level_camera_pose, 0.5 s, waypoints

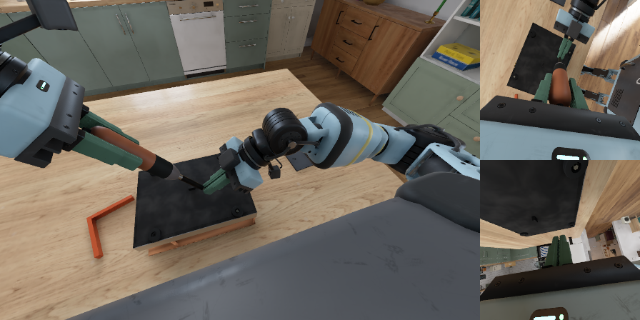R -71 363 193, -74 63 -24, 31 0 -95, 2. L -163 197 163, 43 89 15, 45 -7 -89, 32. Base. Head -18 53. Camera 547, 0 80 60, 100 0 0
R482591298426563476531500405002 L459549291543589515545493411032 B500500500 E500500

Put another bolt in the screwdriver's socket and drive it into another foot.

R482590298426562476531501405000 L460551291543589515545493411000 E501500
